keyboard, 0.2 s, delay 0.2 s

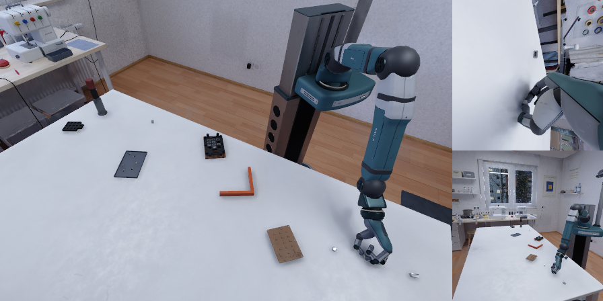R 450 779 293, -47 80 -38, 63 0 -78, 0, tips 18 34 106, 19 56 108, 7 43 68. Base. Camera 780, 1 71 70, 100 -2 0

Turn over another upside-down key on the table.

> a1 w1 i2 e3 l3 x1
